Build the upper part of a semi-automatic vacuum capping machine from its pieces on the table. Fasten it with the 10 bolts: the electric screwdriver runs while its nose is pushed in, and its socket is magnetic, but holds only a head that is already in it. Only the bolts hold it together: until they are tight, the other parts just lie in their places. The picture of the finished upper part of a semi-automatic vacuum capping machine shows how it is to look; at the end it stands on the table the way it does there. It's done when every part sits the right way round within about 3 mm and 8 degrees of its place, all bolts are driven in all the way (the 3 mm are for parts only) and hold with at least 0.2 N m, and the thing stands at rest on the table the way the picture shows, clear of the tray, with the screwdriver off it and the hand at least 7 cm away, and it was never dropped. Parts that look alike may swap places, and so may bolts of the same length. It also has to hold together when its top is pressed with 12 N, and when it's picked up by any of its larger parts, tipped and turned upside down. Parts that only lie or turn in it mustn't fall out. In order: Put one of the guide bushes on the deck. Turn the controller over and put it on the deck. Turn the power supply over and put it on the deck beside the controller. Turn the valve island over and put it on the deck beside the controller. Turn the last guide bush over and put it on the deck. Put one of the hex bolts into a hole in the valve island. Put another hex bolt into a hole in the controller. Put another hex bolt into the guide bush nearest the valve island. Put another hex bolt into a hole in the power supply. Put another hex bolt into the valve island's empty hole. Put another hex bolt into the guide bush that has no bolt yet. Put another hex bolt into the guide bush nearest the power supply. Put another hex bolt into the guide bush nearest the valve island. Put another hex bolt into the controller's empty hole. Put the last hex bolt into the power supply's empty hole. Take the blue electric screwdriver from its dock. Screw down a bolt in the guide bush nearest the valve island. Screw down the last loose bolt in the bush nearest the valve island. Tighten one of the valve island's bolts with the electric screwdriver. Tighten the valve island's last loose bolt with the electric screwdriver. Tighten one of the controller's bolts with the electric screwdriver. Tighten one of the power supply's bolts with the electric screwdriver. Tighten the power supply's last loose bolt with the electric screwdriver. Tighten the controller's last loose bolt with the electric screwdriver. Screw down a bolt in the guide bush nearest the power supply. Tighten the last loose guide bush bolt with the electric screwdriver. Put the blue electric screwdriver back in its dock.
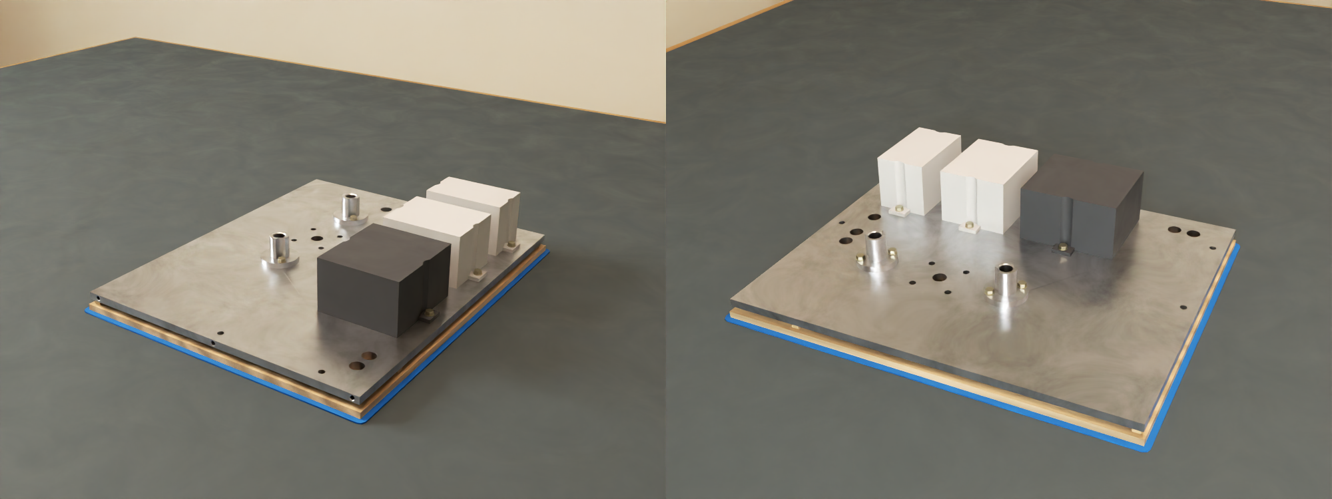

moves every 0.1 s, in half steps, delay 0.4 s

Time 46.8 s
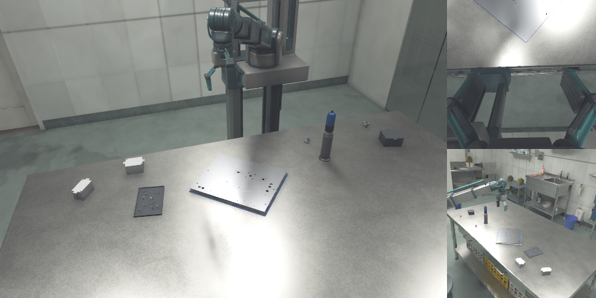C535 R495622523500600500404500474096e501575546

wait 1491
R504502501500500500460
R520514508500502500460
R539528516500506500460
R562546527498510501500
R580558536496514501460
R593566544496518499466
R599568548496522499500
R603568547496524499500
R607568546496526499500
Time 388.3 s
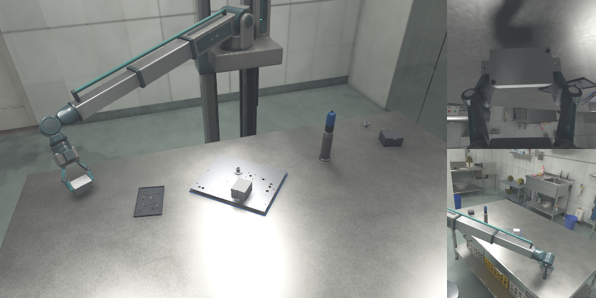C535 R361695485543580458568502574065e355645525

hold
hold
hold
hold
hold
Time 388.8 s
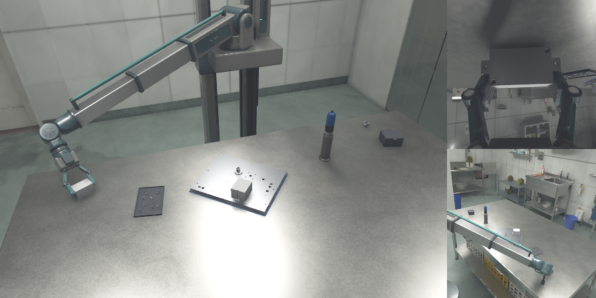C535 R361699484550570450570500571065e351654529

hold
hold
hold
hold
hold
R500500500
R500504500
R500508500
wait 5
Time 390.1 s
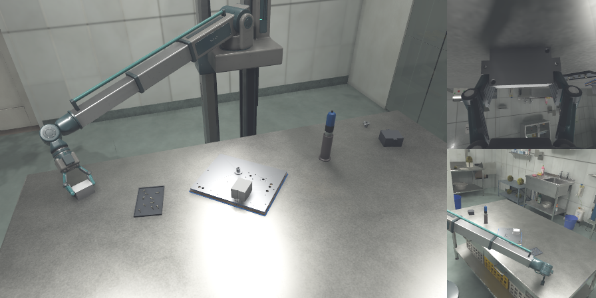C535 R361700485550570450570500571065e351654529

hold
R500500500
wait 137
R500500500500500500530
hold
hold
hold
hold
hold
R498496501
R494476506
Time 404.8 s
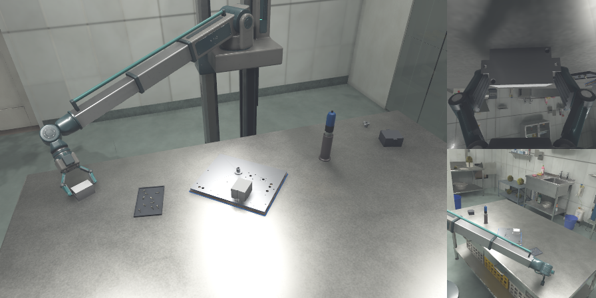C535 R361700484550570450570500571096e351654529

R487454513503498501500
R486446515511496509500
R489454512522494516500
R498470505531494523500
R502478499537494527500
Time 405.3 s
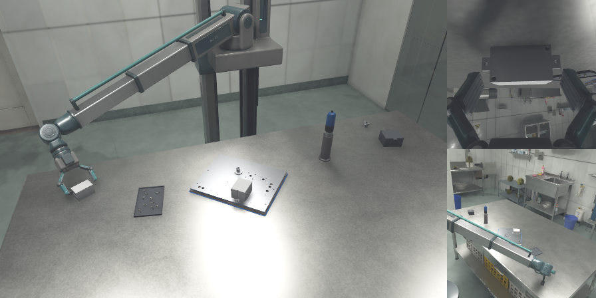C535 R360697485550570450570500571096e350652530

R507486496538494529500
R506488494538494529490
R508492493538494529500
R508494491538496531500
R508492491536496532500
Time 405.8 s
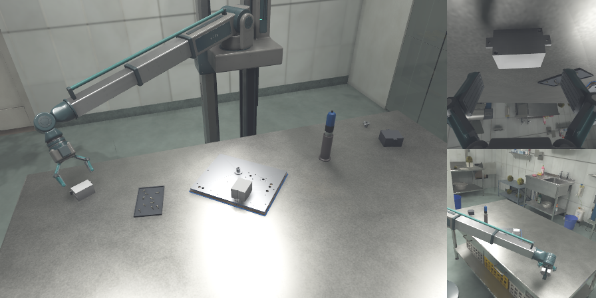C535 R359690486540586468568496574096e355638522

R508492493537496534500
R508494493535498534500
R508496493535498534500
R508494491533498535500
R506494492533498535500
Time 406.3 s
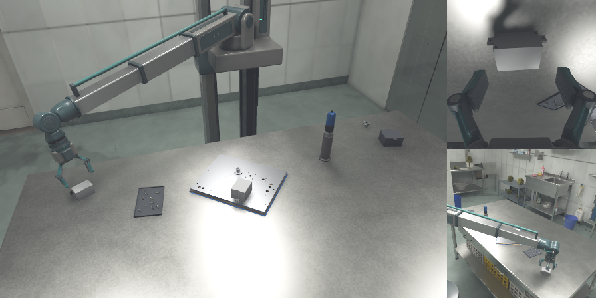C535 R361688485521598493567491574086e366630507

R508494491532500538500
R508494491530500538500
R509494490528500539500
R509494490528498539500
R511496490529498541500
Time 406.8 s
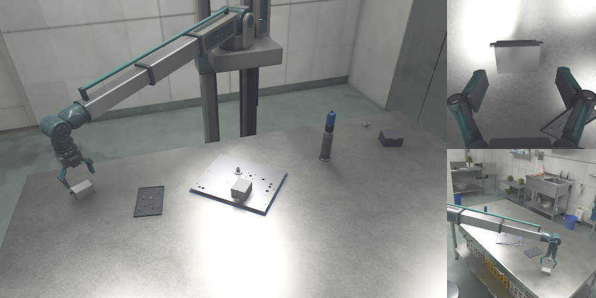C535 R362687483496598517568490572086e380629494

R511500488527500541500
R508506491526500540500
R502512495523500536500
R498520501517500526500
R496526506
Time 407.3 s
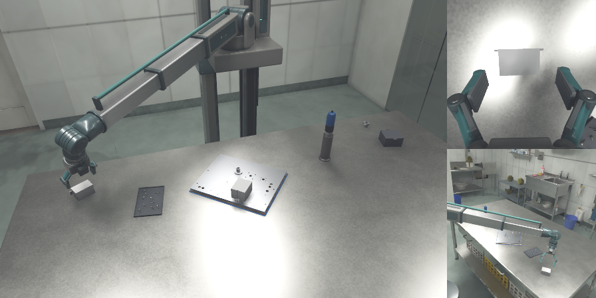C535 R365686481469588536570495571086e395633482

R496522506
hold
R498504501
hold
hold
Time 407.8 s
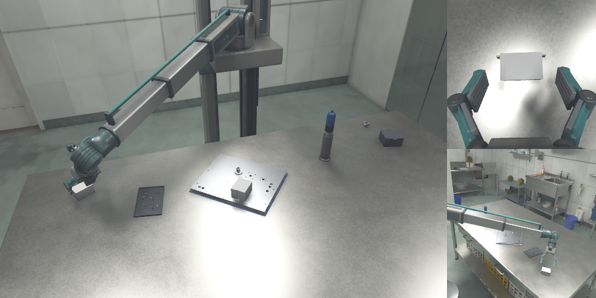C535 R365690481455577545571500571086e402642477

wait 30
R499506503504500505500
R495518504510500511500
R492534509513500513500
R487552513510500511500
R486556515506500506500
R487548511
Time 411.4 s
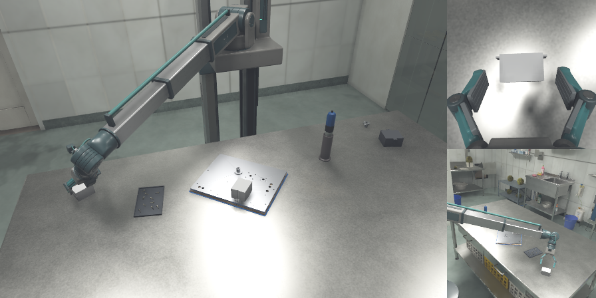C535 R364691481454576546571500571086e402645476

R492534507
R495520504
R499510503
hold
R500502500500500500471
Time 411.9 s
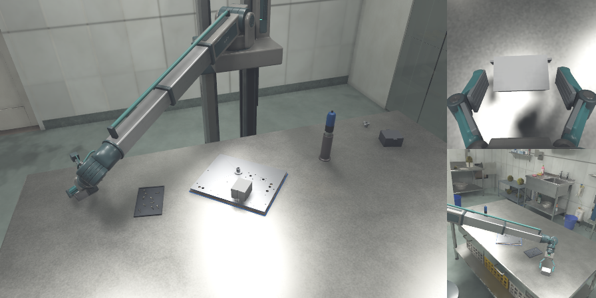C535 R362700483450570550571500571086e402656476

hold
hold
hold
hold
hold
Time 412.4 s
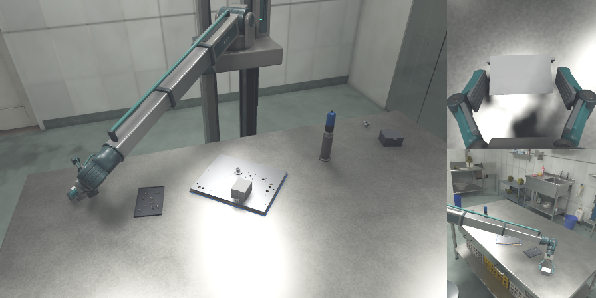C535 R362702484450570550571500571086e402657477

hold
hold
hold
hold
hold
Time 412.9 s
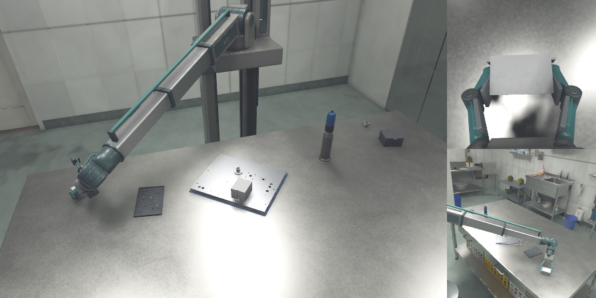C535 R362702484450570550571500571065e402657477

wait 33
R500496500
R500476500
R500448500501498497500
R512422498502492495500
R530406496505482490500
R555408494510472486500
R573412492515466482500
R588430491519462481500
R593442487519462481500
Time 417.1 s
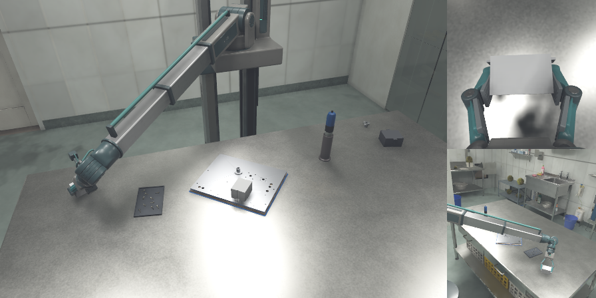C535 R362694483450571550569498572067e403647477

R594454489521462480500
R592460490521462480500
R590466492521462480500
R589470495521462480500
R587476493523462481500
